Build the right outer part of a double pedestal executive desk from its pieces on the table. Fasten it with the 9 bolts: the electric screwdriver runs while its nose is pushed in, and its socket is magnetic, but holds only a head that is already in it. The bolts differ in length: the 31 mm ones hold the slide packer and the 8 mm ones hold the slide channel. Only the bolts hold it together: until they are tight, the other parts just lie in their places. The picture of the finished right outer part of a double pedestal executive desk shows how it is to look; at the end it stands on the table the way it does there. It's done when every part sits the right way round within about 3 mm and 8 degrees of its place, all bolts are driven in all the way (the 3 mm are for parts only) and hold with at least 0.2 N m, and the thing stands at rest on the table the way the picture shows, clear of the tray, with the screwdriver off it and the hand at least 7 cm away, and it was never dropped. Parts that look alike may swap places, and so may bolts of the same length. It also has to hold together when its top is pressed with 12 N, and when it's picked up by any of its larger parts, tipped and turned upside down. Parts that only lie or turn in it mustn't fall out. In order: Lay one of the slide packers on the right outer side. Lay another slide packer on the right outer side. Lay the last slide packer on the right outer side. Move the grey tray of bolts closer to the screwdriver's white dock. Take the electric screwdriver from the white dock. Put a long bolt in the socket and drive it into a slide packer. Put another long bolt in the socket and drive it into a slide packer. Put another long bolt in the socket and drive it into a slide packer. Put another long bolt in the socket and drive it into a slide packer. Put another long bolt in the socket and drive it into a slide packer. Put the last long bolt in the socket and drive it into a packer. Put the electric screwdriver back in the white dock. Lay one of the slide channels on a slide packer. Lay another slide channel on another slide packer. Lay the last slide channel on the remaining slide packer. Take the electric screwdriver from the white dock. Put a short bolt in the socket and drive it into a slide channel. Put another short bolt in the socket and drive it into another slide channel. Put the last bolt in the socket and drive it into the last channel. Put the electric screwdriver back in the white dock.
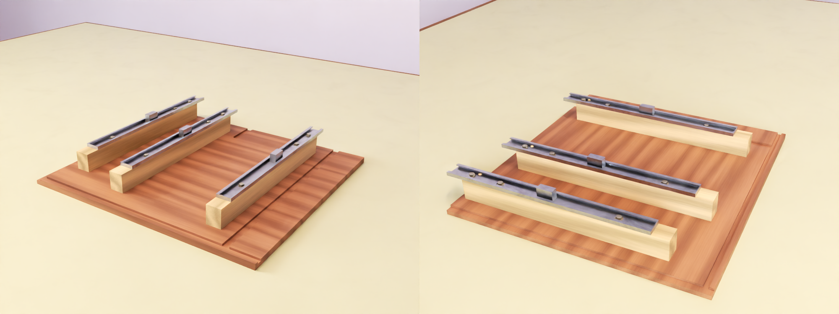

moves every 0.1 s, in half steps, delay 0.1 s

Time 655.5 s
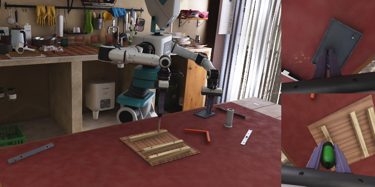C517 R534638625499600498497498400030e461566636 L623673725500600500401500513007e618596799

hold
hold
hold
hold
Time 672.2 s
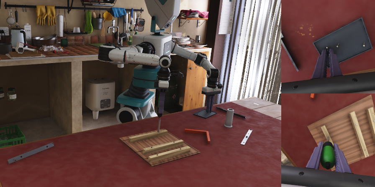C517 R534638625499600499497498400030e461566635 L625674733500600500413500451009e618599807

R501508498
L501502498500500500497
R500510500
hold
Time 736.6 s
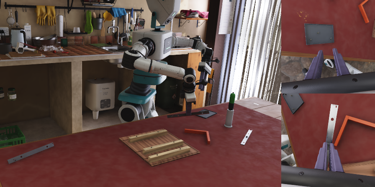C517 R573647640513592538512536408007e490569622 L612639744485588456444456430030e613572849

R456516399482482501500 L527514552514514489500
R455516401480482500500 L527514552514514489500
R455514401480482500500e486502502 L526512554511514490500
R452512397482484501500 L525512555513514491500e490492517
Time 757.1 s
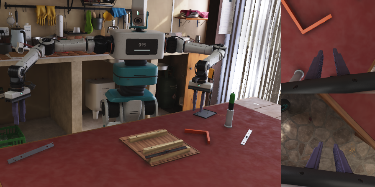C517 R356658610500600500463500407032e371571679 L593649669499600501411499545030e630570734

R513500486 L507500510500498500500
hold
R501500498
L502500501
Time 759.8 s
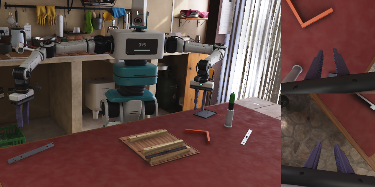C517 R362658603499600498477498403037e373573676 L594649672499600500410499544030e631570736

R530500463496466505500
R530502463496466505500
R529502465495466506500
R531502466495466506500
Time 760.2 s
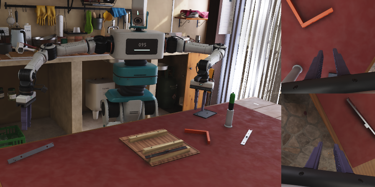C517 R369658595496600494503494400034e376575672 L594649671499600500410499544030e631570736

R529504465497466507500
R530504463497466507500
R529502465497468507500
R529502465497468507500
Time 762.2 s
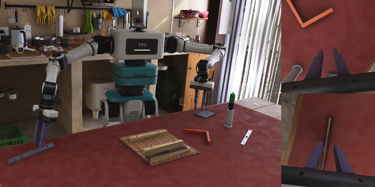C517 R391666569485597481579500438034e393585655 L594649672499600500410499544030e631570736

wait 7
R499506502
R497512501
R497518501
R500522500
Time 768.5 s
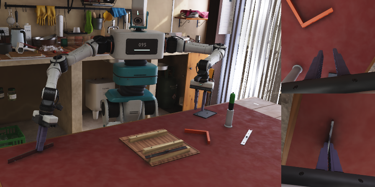C517 R391673570485597481579500438003e394588655 L594649671499600500410499544030e631570736

R504464500 L483492488497520503506
R510450502501502498500 L479492484496526505500
R523442508502508495500 L475492482493532506500
R538440513504514491500 L472490480491534505500
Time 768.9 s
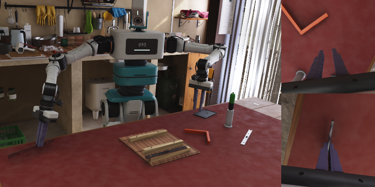C517 R392664570485597481578499437003e391584656 L590648669497600498419498559026e630570734

R557446519508518488500 L472490480491534505500
R568456524512522483500 L472490480494534504500
R580466527513526482500 L470488480492534503500
R585472530513528482500 L470488480491534505500
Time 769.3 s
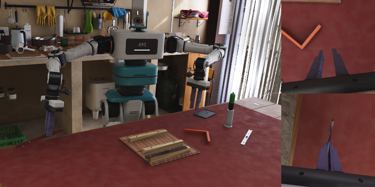C517 R405653575493599489567496426003e392581654 L584645664492600494438500578026e630570731

R586474533515526482500 L470488480491534505500
R584474532516526483500 L470488480490534502500
R583476529516528483500 L469488477490534502500
R586476528516528483500 L469488477490534502500
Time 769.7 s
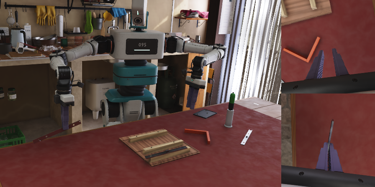C517 R424647582505600500549498413003e396581652 L577643660488599490461505592026e628570727

R584476527517528486500 L470490480488534501500e495494487
R586478528519528487500 L472490480488534501500
R586480528519528487500 L470488480488534501500
R586482528519526487500 L470490480488532501500
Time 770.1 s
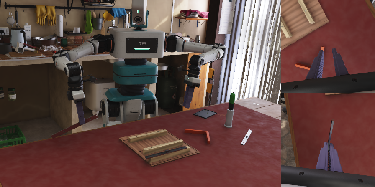C517 R443642588517598511529506404003e402581648 L571640655484598485486512598026e627569724

R586480528520526489500 L471486478488532501500
R583482529522526490500 L470486480487534501500
R582486528522526490500 L470486480487534501500
R581488530522526490500 L470488480487532501500
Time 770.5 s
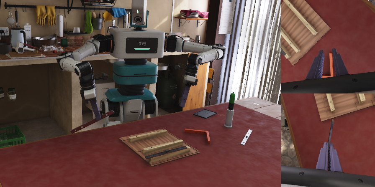C517 R462638594528593522510520402003e409583645 L564637650479596481512521597026e626570720

R581490530524526491500 L471488478487532501500
R583490531526524492500 L470488480486532498500
R585492530525524494500 L470488480486532498500
R583494529525524494500 L470488480486532498500
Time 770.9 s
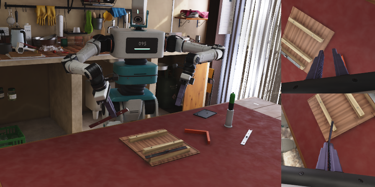C517 R481636601539586532493538408003e416585642 L557635645475594477535531588026e624570717

R582494526527524495500 L472488480483532499500
R583496525527522495500 L472488479483532499500
R584498527527522495500 L471488478484532497500e492494483
R585500530528522495500e537520495 L471488478484532497500
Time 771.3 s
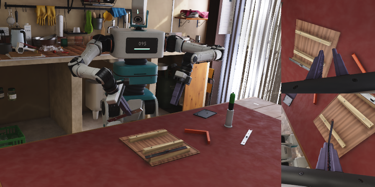C517 R499635607548577541479556420003e426590640 L551632641470591473556540573026e622570713

R583502529529520498500 L472486480484530497500
R584500527528520497500 L470486480482530496500
R583506531529518498500 L472492480484528497500
R580504527529518498500 L473494481486526496500
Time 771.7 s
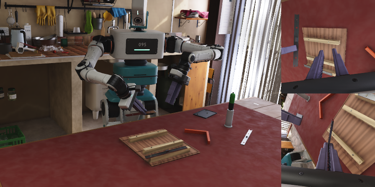C517 R518636613557566549469572438003e436593640 L544629636466589469573546551026e620570710

R578506527529518500500 L476500485488520497500
R574508527529516500500 L482506487490514498500
R560508523524512500500 L487512490494508499500
R544506515516508498500 L491516491498504499500
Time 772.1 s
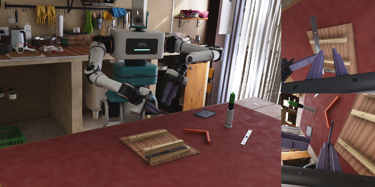C517 R535637619563554555463584460003e447596641 L539630633464587467580547537026e618571707

R525504507509506500500 L492514494
R512502503 L494512495
R504498500 L497508497
hold
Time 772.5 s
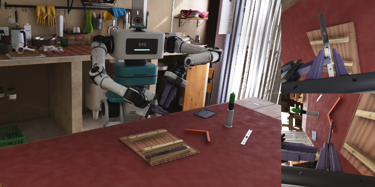C517 R539638621566551556462586467003e450597642 L538633631463587467581547536026e617572706

R500500500
L500500500
R500500500502500501500
B500500497
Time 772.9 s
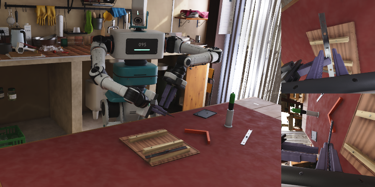C517 R540638621565551556462586467003e450597642 L538633631463587467580547536026e617572706

R492498499500502500500 L493500497500502500500 B500500488
R475500491500506500500 L479500493500506500500 B500500474
R458500485501508498500 L462500487500508500500 B500500460
R449500486501510498500 L453500487500510500500 B500500448
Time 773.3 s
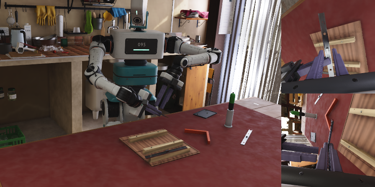C517 R526638616571551549458586471003e437598646 L525633627460587472584547527026e610573694

R450500490501510498500 L454500490498512499500 B500500439
R456498495501510498500 L461500493498510499500 B500500433
R468500499500508500500 L469500497500506500500 B500500429
R478500501502504501500 L480498500500504500500 B500500429
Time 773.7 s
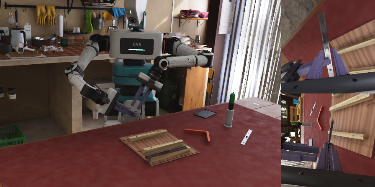C517 R490638613582550527452586484003e407600664 L492633623454587483588547503026e591573667

L491498500 B500500432
R504498500 L503500499499500502500 B500500438
R517500497500496500500 L514500498499496502500 B500500447
R528500495500494500500 L526500496500494500500 B500500458
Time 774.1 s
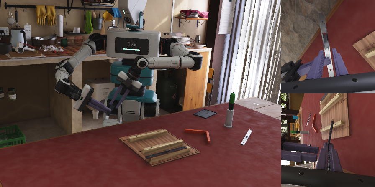C517 R464638616586550512451587493003e394600682 L469633626451587492587547486026e574573650

R538500493500492500500 L536500492500492500500 B500500471
R546500490499490502500 L544500491500490500500 B500500486
R551500488499488502500 L548500491500488500500
R547500488500490500500 L544500491500490500500
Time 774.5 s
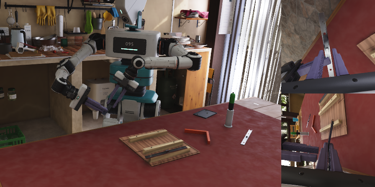C517 R467638615585550513450586492003e400598681 L471633625452587491587547488026e577573648

R532500493500494500500 L528500495500494500500
R512500497 L512500499
L504500500
R500500500
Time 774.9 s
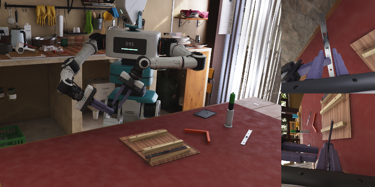C517 R471638614585550516450586491003e404597678 L475633624452587490588547490026e581573650

R502500501
R502498501500498500500 L500500500500498500500
L500500500
R503500499
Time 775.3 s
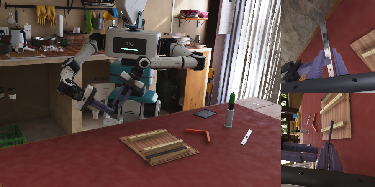C517 R472638615585550516451586490003e405597678 L475633624452587489588547491026e581573650

R500500500 L500500500
hold
hold
hold
hold
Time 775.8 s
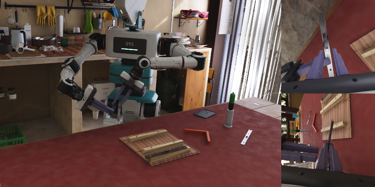C517 R472638615585550516451586490003e405597677 L475633624452587489588547491026e581573650

L498504499
L492510499
L487516499
L487518499
L490514498
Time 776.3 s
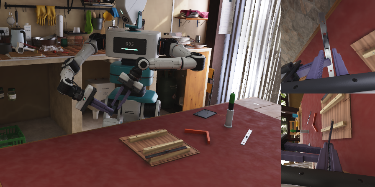C517 R471638615585550516451586490003e405597678 L473636624452587489588547491026e579575649

L493510497
L496506498
L497504501
L497504501
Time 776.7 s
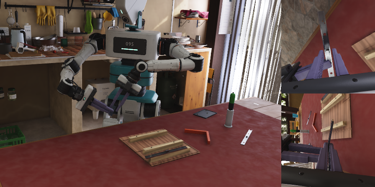C517 R471638615585550516451586490003e405597678 L472638624452587489588547491026e578575649

hold
hold
L500500500500500500474
hold
hold
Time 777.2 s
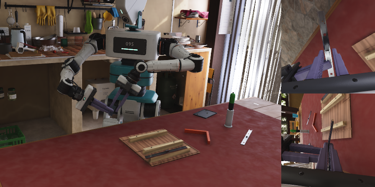C517 R471638615585550516451586490003e405597678 L472638624452587489588547491026e577576649

hold
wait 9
R500500500500500500527
hold
hold
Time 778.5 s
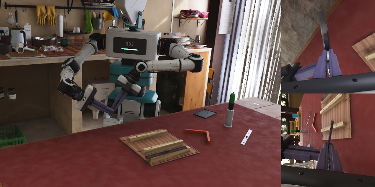C517 R472638614585550516450586490003e405597678 L472638624452587489588547491007e577576649

hold
L500498500
hold
R496498500
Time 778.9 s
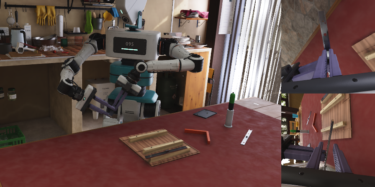C517 R472638614585550516451586490030e405597678 L472638624452587490588547491007e578576649

R471482496
R447466491
R451472493 L502500501503496499500
R467488500500500504500 L504502500504494500500
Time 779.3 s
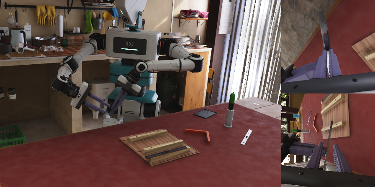C517 R463633613585550516451586490030e402593677 L472638624452587490588547492007e577576649

R479500508499500506500 L510504498507488499500
R480502511499500508500 L515506496510482498500
R475504517498500510500 L518508495513476495500
R470506522498500514500 L522510495516472494500
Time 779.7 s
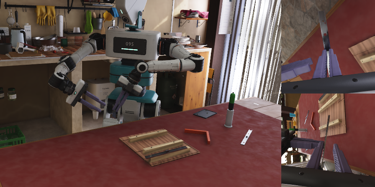C517 R458633615582556515445583489030e397593680 L475640623455589490589546507007e578576649

R465510524497500516500 L522510495518470495500
R464510526496500518500 L525510494518470495500
R465512528496500518500 L525510494516468494500
R464514530498500519500 L525510494516468494500
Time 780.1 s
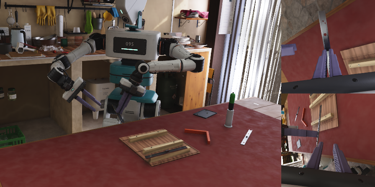C517 R450635621573567513434574487030e387593686 L480642622461592492585539534007e579576649

R464514530497498521500 L525510494514468493500
R464512530495498520500 L524510496514468493500
R462510531495500520500 L526510496513468495500
R461512533497500521500 L526510496513468495500
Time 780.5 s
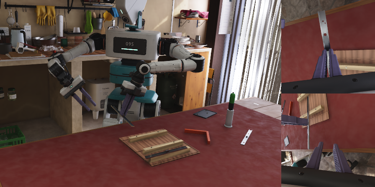C517 R442638628562578511424563485030e379591692 L486644621467594493575531558007e580576649

R464514532498500519500 L524512496514466493500
R464514530498500519500 L525512494512466492500
R462514531497500521500 L524512496511468494500
R463512529495498520500 L525510494511468494500
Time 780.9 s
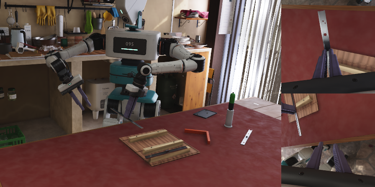C517 R434641635549587508415550484030e373589699 L491647620473596495559521578007e580576650

R463510527495498520500 L525510494512466492500
R463512529497500521500 L525510494510466492500e500492500
R463512529497500521500 L525510494510466493500
R463512529497500521500 L526510492508466493500
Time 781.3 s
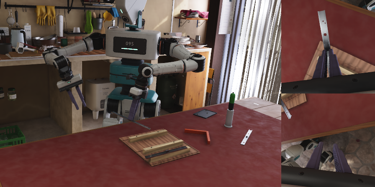C517 R426643641535594505408535482030e369586704 L497649618479598496537511592007e580575650

R462512531498500519500 L527512495508466493500
R463510529498500519500 L525510494508466493500
R463510529497500521500 L525512494508466493500
R463508527495500520500 L524512496508466493500
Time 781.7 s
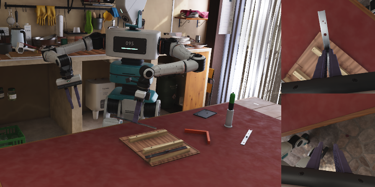C517 R417646648520598503404520481030e365584710 L503651617485599498512504599007e580575650

R466508526496500518500 L524510496506466492500
R466508526498500519500 L525510494506466492500
R470508522497500516500 L523510493505466494500
R477506518499500513500 L523510493505466494500
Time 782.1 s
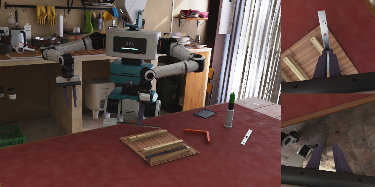C517 R410648653507600500402507481030e362582715 L508654616491600499485499599007e580576650

R479506517500500511500 L525510494504466491500
R483504514498500510500 L524510496504466491500
R489502510 L522510495501468492500
L522512495501470492500
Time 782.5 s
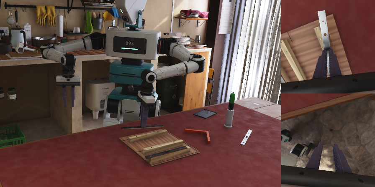C517 R406649656500600498402500481030e361582717 L513656615497600500460499592007e580576650

L519516497502476495500
L512518499502484496500
L507518499501492498500
L503516499
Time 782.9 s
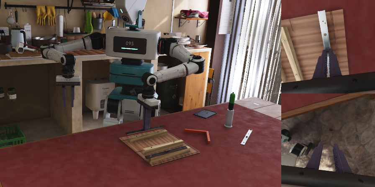C517 R406649656500600499402500481030e361582717 L516660614500600502448499585007e580578650

L500514500500498500500
L500510500
L500508500
L500506500
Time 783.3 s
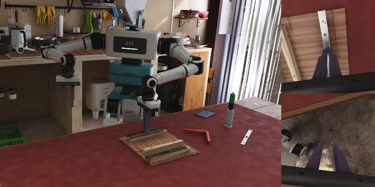C517 R406649656500600499402500481030e361582717 L516663614500600502447499585007e579579650

hold
hold
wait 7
L500504500
L499508502
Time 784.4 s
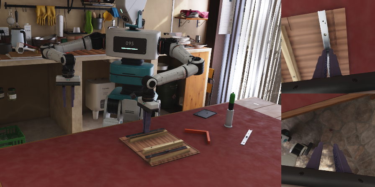C517 R406649656500600499402500481030e361582717 L516663614500600502447499585007e579579650

L497508501e499496497
L498504499
R500500500 L500502500
L502502501
